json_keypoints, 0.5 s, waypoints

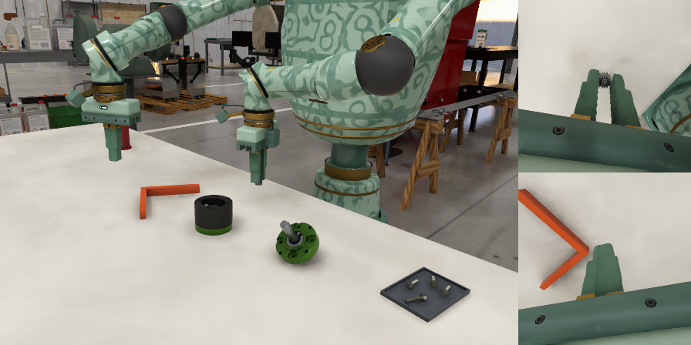R 546 -230 102, 0 0 -100, 52 -86 0, 0. L 300 -39 51, -3 -1 -100, -95 -30 3, 15. Base. Camera 915 600 367, -66 -68 -33, -72 69 3
{"right": {"points": [545.9, -229.6, 222.3, 540.6, -221.1, 102.3, 551.0, -238.2, 102.3]}, "left": {"points": [303.5, -38.1, 171.3, 283.5, -44.2, 51.9, 316.4, -33.7, 50.9]}, "base": [0.0, 0.0, 0.000]}

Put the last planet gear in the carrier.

{"right": {"points": [546.2, -229.4, 222.1, 540.9, -221.0, 102.1, 551.3, -238.1, 102.1]}, "left": {"points": [451.9, 1.0, 205.8, 409.5, -0.8, 93.2, 428.6, 1.3, 87.7]}}
